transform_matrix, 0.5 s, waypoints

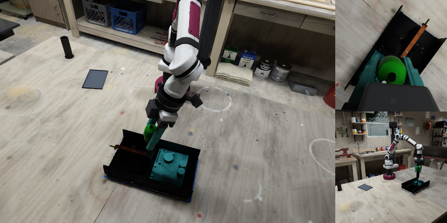R 439 76 955, 18 -24 -95, -81 -59 0, 37. Camera 760 214 1432, -67 -20 -72, -36 93 8
matrix: 0.565 -0.805 0.181 0.439 -0.767 -0.593 -0.244 0.076 0.303 -0.001 -0.953 0.955; gripper: 0.037

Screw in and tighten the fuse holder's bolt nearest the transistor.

matrix: 0.564 -0.806 0.181 0.439 -0.769 -0.592 -0.240 0.076 0.301 -0.004 -0.954 0.952; gripper: 0.020
